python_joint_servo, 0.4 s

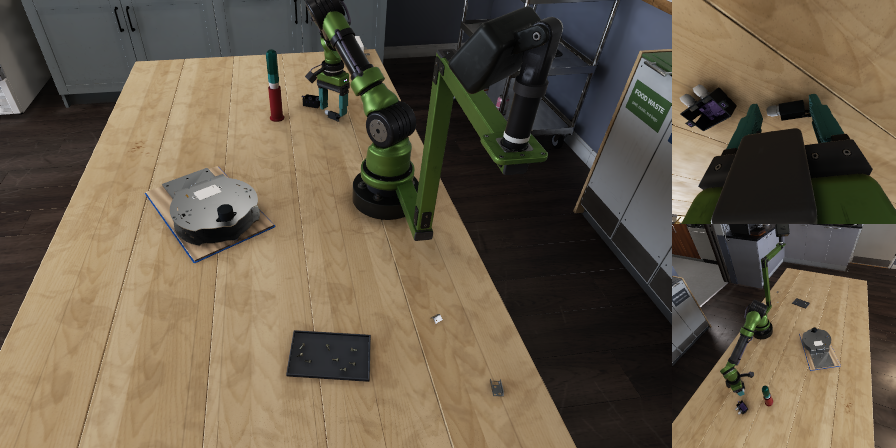R joints 54 46 -37 93 16 61 16, 77 -459 28, -1 0 -100, -70 72 1, 69. Camera 250 957 765, -9 -75 -65, -99 13 0
arm.servo_j([0.947, 0.801, -0.651, 1.622, 0.285, 1.073, 0.275])
arm.gripper.move(0.069)

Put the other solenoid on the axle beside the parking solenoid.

arm.servo_j([0.954, 0.821, -0.639, 1.624, 0.307, 1.047, 0.274])
